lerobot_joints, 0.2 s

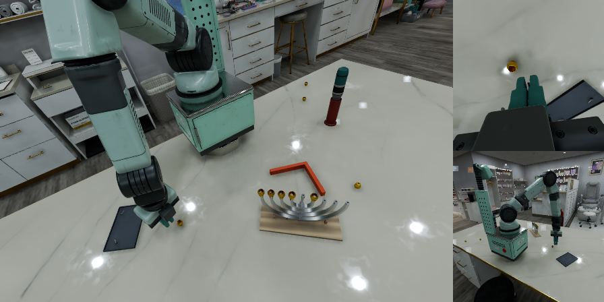R joints 43 50 0 119 -31 18 -35, 262 -318 817, -16 -7 -99, 38 -92 0, 6. Camera 637 -253 1330, -67 29 -68, 51 84 -15
{"j1.pos": 42.6, "j2.pos": 49.8, "j3.pos": 0.0, "j4.pos": 118.8, "j5.pos": -30.5, "j6.pos": 17.9, "j7.pos": -35.1, "grip.pos": 7}

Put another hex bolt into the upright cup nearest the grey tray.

{"j1.pos": 27.2, "j2.pos": 53.0, "j3.pos": -6.7, "j4.pos": 115.7, "j5.pos": -33.0, "j6.pos": 26.1, "j7.pos": -29.4, "grip.pos": 7}
